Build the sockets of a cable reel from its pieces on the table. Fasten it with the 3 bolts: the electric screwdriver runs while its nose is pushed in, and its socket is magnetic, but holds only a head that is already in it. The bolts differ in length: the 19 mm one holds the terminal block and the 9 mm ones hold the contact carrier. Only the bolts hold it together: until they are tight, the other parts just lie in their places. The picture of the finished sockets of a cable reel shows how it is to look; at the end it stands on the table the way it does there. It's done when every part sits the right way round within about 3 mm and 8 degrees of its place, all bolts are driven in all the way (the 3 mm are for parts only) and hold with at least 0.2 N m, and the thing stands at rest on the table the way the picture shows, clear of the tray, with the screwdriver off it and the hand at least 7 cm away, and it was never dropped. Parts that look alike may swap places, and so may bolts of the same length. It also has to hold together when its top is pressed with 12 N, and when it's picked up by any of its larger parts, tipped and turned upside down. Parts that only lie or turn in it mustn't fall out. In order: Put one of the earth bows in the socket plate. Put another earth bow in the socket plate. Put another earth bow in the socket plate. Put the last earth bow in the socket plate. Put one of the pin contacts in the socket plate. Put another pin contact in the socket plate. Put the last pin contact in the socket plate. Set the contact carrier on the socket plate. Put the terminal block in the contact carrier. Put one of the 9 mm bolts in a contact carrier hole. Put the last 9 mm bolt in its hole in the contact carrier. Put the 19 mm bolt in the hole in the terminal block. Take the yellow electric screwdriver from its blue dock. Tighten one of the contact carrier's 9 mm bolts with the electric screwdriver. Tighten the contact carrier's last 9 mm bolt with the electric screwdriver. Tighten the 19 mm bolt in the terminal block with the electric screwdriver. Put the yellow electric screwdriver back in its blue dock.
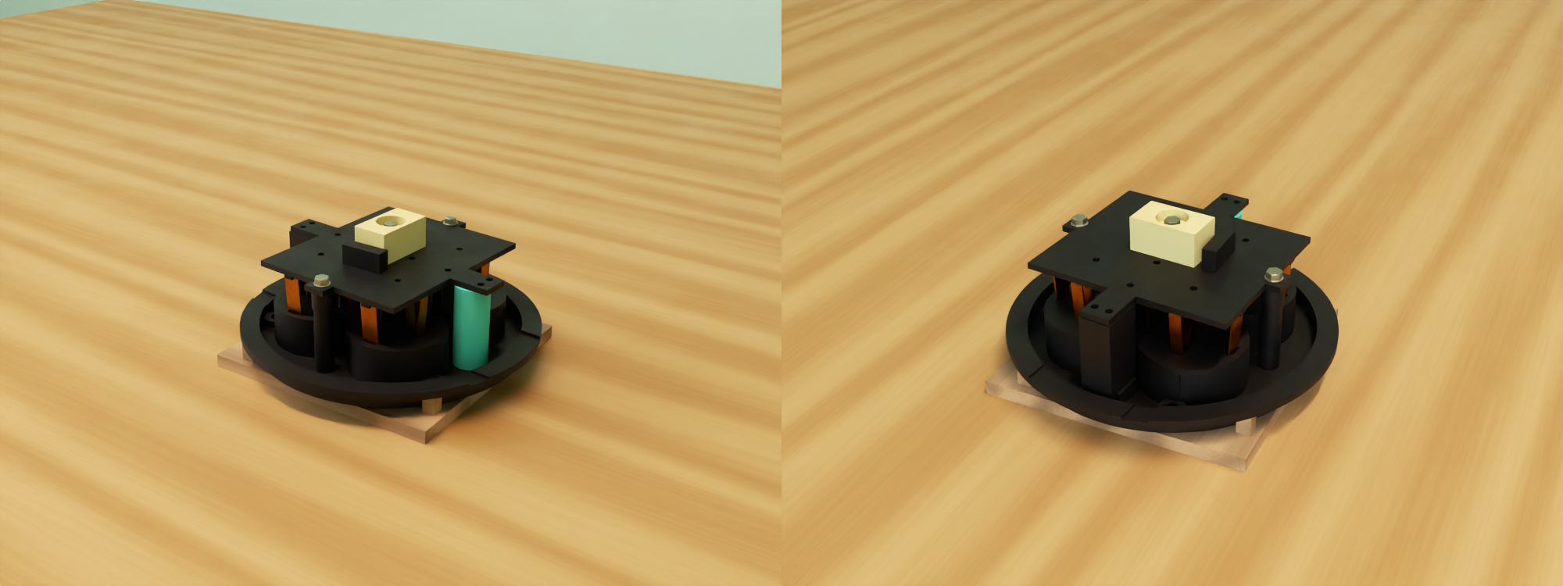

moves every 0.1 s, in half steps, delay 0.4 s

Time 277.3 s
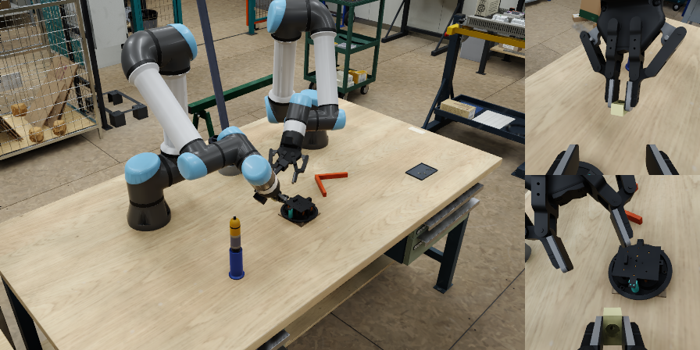C531 R512731598519575563576529442015 L521726617478566429403491522060

R530506531482560533500 L588508553523476512500
R530506531480562530500 L588508553522476510500
R528506532478564526500 L589510554524476509500
R530506531477564525500 L592512555524476509500
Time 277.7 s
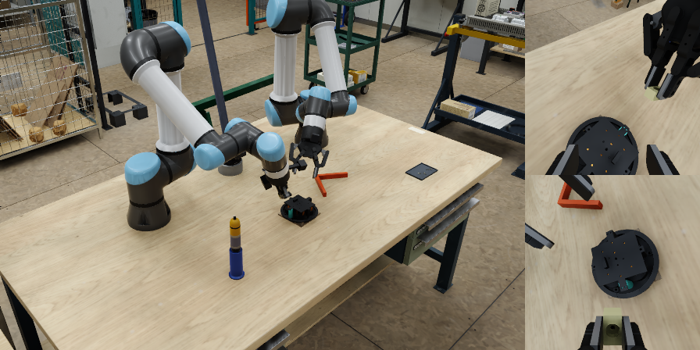C531 R518732605514588546536539415015 L540728628480575437403478506060

R530506529477564520500 L591512553523476508500
R531506530478564518500 L592510555523476508500
R531510530476564514500 L592510555523474508500
R527518526478554510500 L589512554522474506500
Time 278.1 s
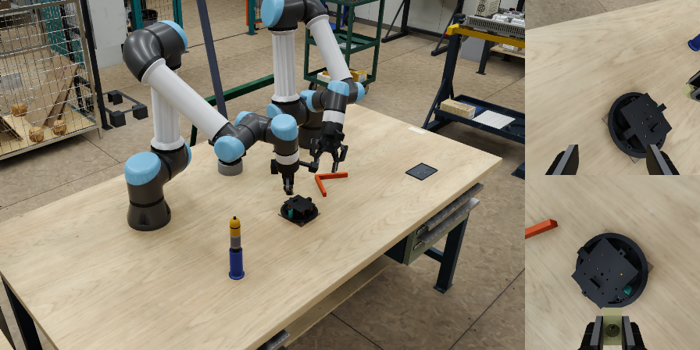C531 R525734612509596527485528405015 L559730640483582446406470485060

R517534520484540505500 L589512554522474506500
R509542511492522502500 L589510554521474504500
R503534505497510499500 L589508554521472504500
R501520502 L592508555521472504500
